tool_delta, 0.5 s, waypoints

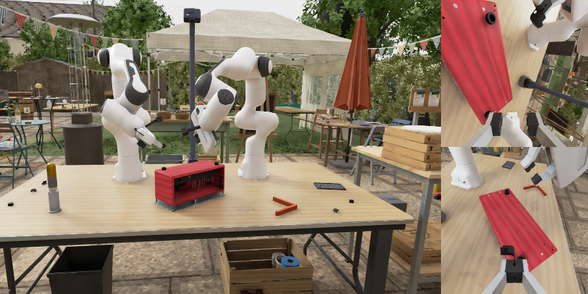R -266 258 1322, 79 60 15, 24 -8 -97, 1. L -94 229 1327, -41 69 59, -39 -72 57, 31. Camera 1281, 0 19 98, 100 -2 0

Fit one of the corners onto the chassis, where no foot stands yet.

R562505526496518467499 L543514485472508559500
